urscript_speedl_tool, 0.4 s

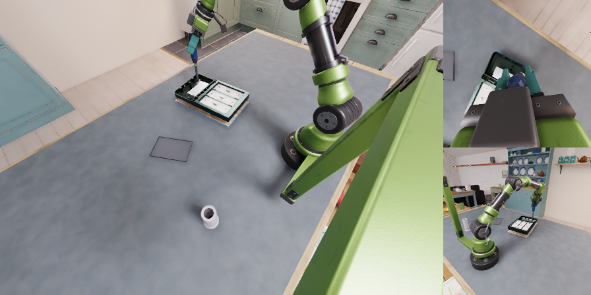R -130 328 721, -50 87 -3, -6 0 100, 34. Camera 533, 0 84 55, 100 0 0

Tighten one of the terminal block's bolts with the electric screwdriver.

speedl(in_tool([-0.001, 0.002, 0.003, 0.00, 0.00, 0.00]), a=5)
rq_move(255)
